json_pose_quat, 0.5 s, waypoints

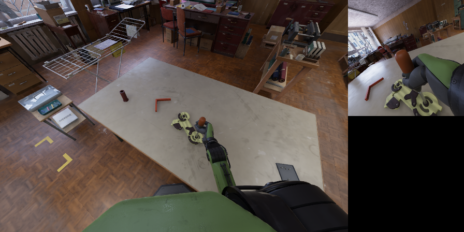R 472 -170 914, 66 55 -51, 68 -73 9, 1, tips 16 47 122, 24 63 124, 7 62 124, -10 44 57. Base. Head -5 54. Camera 122 -6 1507, 59 -5 -81, -9 -100 0
{"arm": {"position": [0.472, -0.170, 0.914], "rotation": [0.143, -0.801, -0.337, -0.474], "gripper": 0.001, "thumb": [0.016, 0.047, 0.122], "index": [0.024, 0.063, 0.124], "middle": [0.007, 0.062, 0.124], "ring": [-0.010, 0.044, 0.057]}, "base": [0.000, 0.000, 0.000], "head": [-0.086, 0.941]}

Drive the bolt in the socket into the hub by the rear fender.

{"arm": {"position": [0.471, -0.170, 0.905], "rotation": [0.143, -0.802, -0.336, -0.473], "gripper": 0.000, "thumb": [0.014, 0.065, 0.113], "index": [0.023, 0.058, 0.122], "middle": [0.006, 0.054, 0.121]}, "head": [-0.095, 0.930]}
